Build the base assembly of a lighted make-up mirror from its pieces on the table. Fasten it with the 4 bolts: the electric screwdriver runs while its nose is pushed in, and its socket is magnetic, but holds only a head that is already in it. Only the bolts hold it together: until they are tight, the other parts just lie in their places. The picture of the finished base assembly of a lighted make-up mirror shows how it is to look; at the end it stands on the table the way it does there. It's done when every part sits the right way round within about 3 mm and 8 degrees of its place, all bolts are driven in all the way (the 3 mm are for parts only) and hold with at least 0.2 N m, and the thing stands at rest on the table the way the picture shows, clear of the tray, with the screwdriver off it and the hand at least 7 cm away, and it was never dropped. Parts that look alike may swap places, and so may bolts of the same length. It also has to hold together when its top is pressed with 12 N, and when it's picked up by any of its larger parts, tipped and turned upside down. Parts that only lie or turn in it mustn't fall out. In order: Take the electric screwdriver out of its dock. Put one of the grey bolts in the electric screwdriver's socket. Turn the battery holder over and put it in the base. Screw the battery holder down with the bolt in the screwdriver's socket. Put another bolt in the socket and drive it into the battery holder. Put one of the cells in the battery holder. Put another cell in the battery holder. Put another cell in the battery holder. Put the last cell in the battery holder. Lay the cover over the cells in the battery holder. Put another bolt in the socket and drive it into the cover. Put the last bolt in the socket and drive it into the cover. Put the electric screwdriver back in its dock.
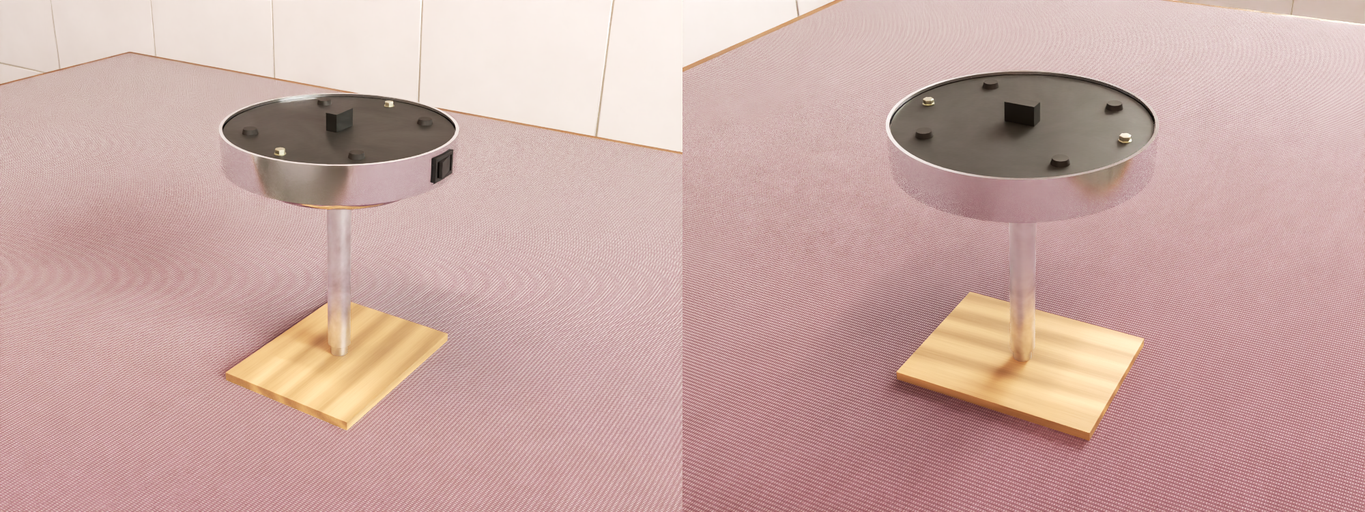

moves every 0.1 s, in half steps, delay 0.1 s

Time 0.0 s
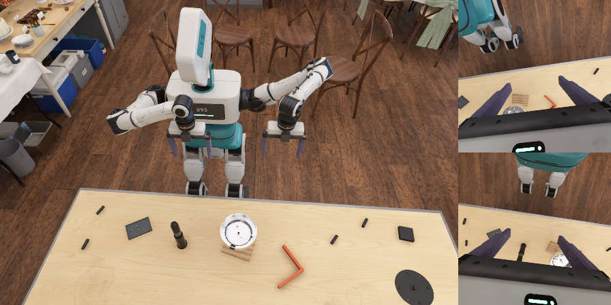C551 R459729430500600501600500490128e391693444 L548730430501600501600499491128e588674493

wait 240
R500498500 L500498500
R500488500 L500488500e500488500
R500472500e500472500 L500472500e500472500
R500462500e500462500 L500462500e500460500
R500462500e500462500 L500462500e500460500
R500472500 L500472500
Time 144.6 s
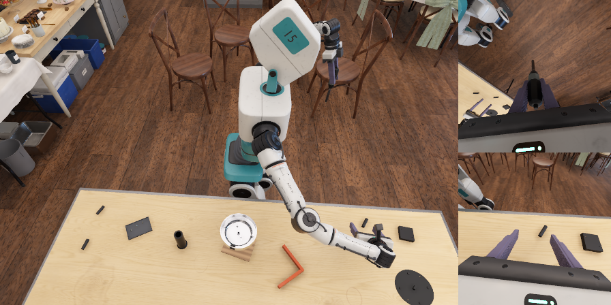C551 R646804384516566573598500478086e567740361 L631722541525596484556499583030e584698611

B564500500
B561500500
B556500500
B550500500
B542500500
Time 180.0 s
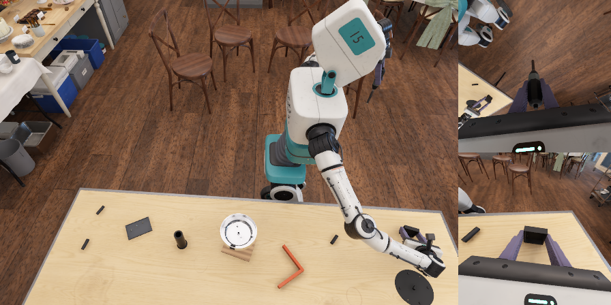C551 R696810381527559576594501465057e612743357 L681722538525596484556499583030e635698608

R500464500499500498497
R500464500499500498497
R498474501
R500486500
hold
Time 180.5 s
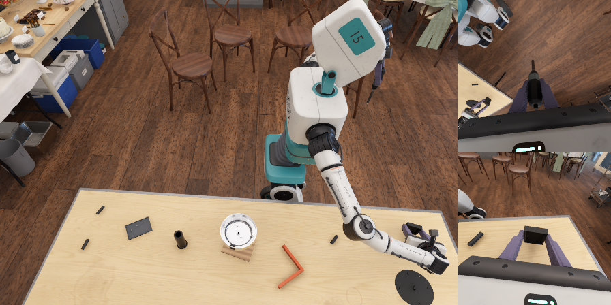C551 R696803381528560575594500465057e609740354 L681722538525596484556499583030e635698608

hold
hold
hold
hold
hold
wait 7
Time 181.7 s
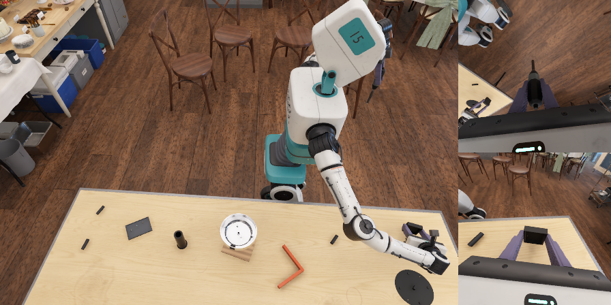C551 R696803381528559575594500465057e609740354 L681722538525596484556499583030e635698608

hold
hold
hold
hold
hold
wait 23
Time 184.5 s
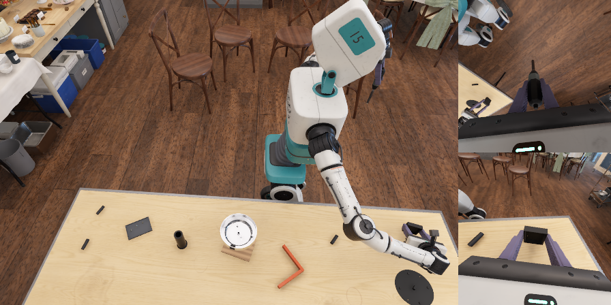C551 R696803381528559575594500465057e609740354 L681722538525596484556499583030e635698608

hold
hold
hold
hold
hold
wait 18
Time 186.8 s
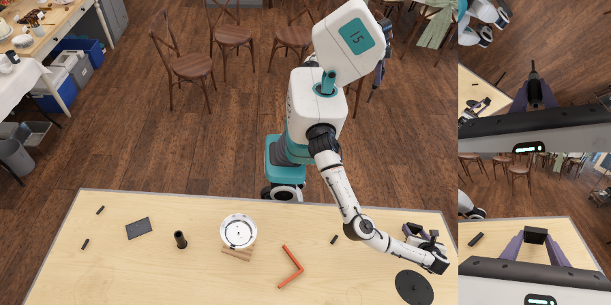C551 R696803381528559575594500465057e609740354 L681722538525596484556499583030e635698608

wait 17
R499498503498498501500
R498496513494486501500
R496492528486470504497
R497488544479456504497
R494482555472444504500e570480525
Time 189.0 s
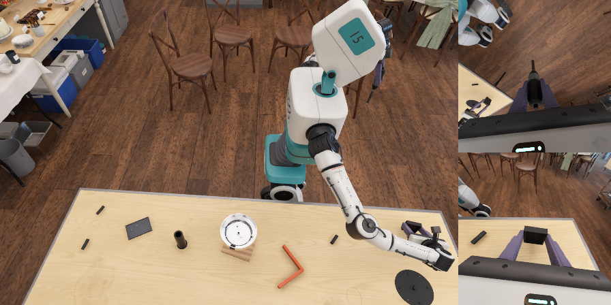C551 R695802384518564575597500476057e613739355 L681722538525596485556499583030e635698608

R494480558469440500500
R494478555470440497500
R498480553471440495500
R502480553470438490500
R505480553473438486500
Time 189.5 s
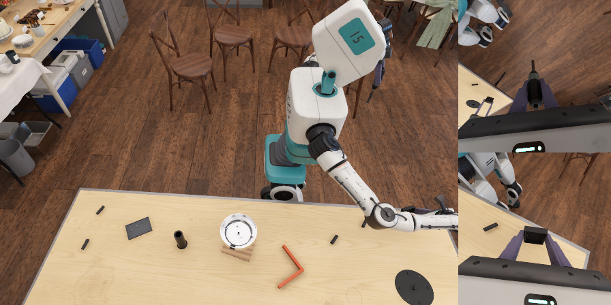C551 R694797400482582554595500531057e630734363 L681722538525596485556499583030e635698608

R508478554473440484500
R508478554477440482500e538476531
R509478553480440479500
R511478552482440476500
R513480555486440473500
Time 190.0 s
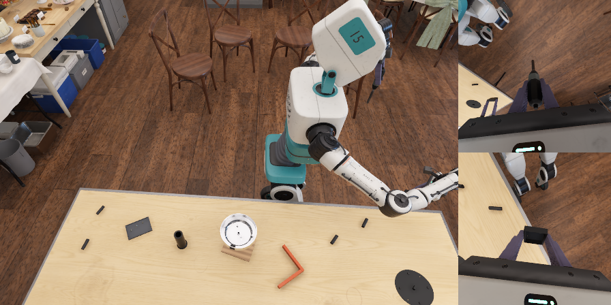C551 R696791415476595519562500578057e642729372 L681722538525596484556499583030e635698608

R515478559490440473500
R515478562492440472500
R514480564495440470500
R515480566500440469500
R516478563503440470500e504488502
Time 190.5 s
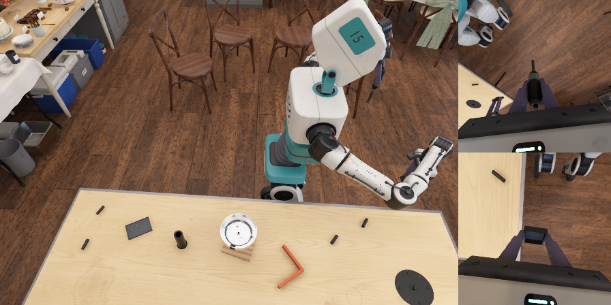C551 R699785431498600500509500600057e647726378 L681722538525596484556499583030e635698608

R515474566505440471500
R516472568510440470500
R516472568514438473500
R512472568516438473500
R506472570520440476500
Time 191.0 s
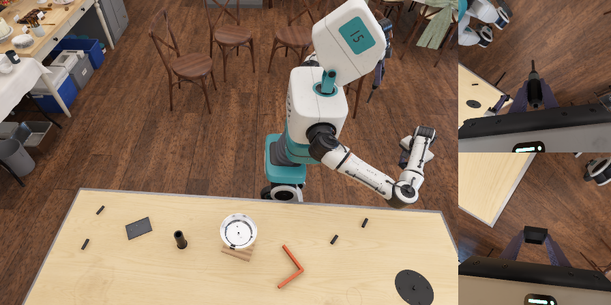C551 R703779449523597513452500588057e647725377 L681722538525596484556499583030e635698608

R504472571522440479500
R504472571523440481500
R501474566523446484500
R498476558520454487500
R497482544516466492500
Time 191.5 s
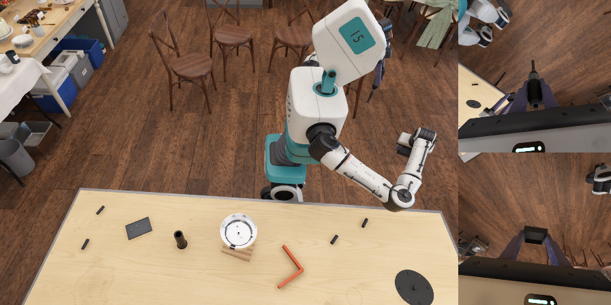C551 R704771467525586545413499549057e645729376 L681722538525596484556499583030e635698608

R498488527511478495500
R500494512506488499500
R499498503502496499500
hold
R500500500500500500497
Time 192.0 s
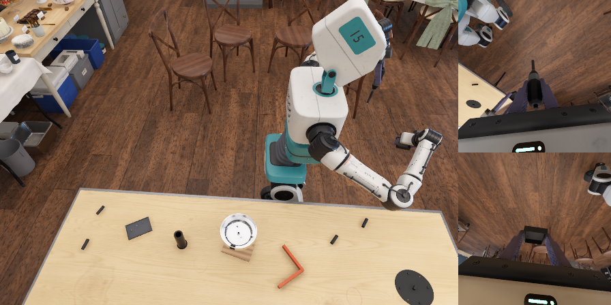C551 R704768474518580557405500531057e646731378 L681722538525596484556499583030e635698608

R500500500500500500500
hold
hold
hold
R501500497 L501498497 B495500496
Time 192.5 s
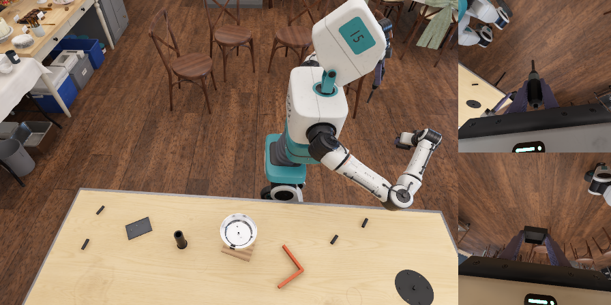C551 R704768474518580557405500531057e646731378 L681722538525596484556499583030e635698608

R500500488500502500500 L505498492500502500500 B485500487
R496498474500506500500e487492480 L506496480500506500500 B472501476
R491496463502508499500 L507496470502508499500 B459501466
R490498461501508497500 L509496466501508497500 B449502458
R490498461499508498500 L507496465499508498500 B443502452
